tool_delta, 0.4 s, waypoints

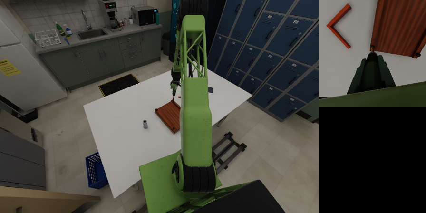R 146 801 850, 0 100 0, -49 0 -87, 27. Base. Head -19 50. Camera 964, 0 77 64, 100 0 0

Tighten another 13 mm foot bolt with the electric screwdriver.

R500501504500500500473 B500500500 E501500
